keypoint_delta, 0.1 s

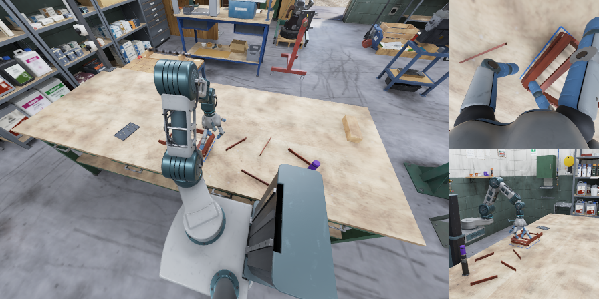R -63 667 593, 8 100 -3, -86 8 50, 36, tips 0 -28 158, 124 0 139, 0 27 157, -124 0 139. Base. Head -75 54. Camera 778, 0 81 59, 100 0 0

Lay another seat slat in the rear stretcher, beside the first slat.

R554501502487504497487497513i500500500m500501500r500500500 B500500500
